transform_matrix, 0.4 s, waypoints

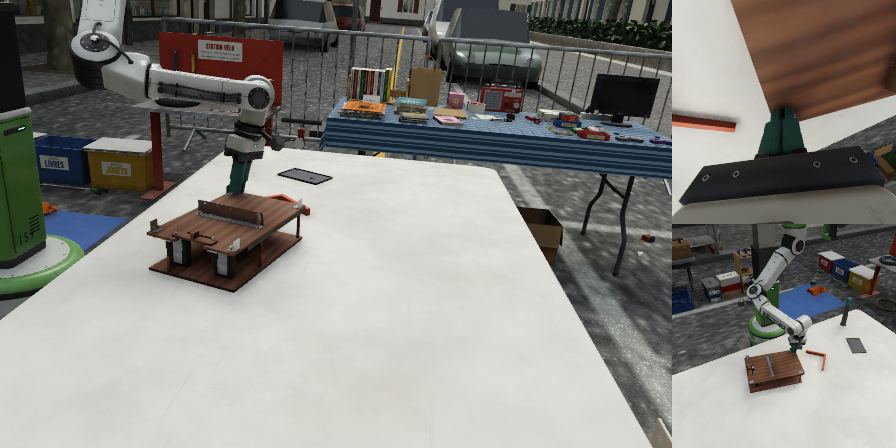R 685 -183 857, -17 -10 -98, -27 -95 14, 6. Base. Camera 1058 -1394 1266, -10 93 -36, 99 13 7
matrix: 0.948 -0.267 -0.174 0.685 -0.287 -0.953 -0.098 -0.183 -0.140 0.143 -0.980 0.857; gripper: 0.006
base: 0.000 0.000 0.000

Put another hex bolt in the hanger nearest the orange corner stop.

matrix: 0.945 -0.265 -0.190 0.687 -0.284 -0.956 -0.076 -0.183 -0.162 0.126 -0.979 0.857; gripper: 0.000
